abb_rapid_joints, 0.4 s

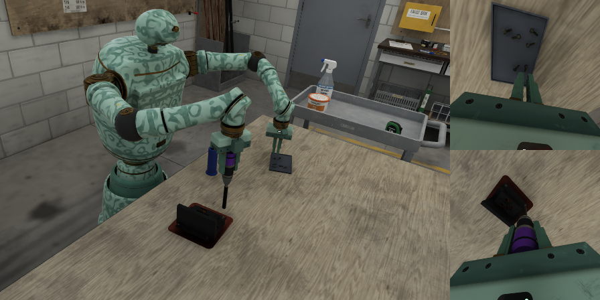R joints 105 30 -75 73 136 -134 -61, 616 -209 218, 1 0 -100, 45 89 0, 35. L joints 114 42 -122 86 122 -78 173, 578 285 42, 0 0 -100, -93 -36 0, 8. Torso joints 216. Base. Camera 1030 -970 784, -43 75 -50, 84 53 9
T_ROB_R: MoveAbsJ [105.4,30.1,-74.5,72.7,135.9,-134.2,-61.4], vmax, fine, tool0;
T_ROB_R: g_MoveTo 35.2;
T_ROB_L: MoveAbsJ [113.8,41.9,-121.5,85.6,122.1,-78.0,172.7], vmax, fine, tool0;
T_ROB_L: g_MoveTo 7.6;
Set_torso [216.4];
Set_base [0.0,0.0,0.0];

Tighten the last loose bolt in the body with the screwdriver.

T_ROB_R: MoveAbsJ [114.1,36.8,-80.6,78.2,145.7,-135.9,-47.9], vmax, fine, tool0;
T_ROB_R: g_MoveTo 25.3;
T_ROB_L: MoveAbsJ [113.8,41.9,-121.5,85.6,122.0,-77.9,172.8], vmax, fine, tool0;
T_ROB_L: g_MoveTo 8.8;
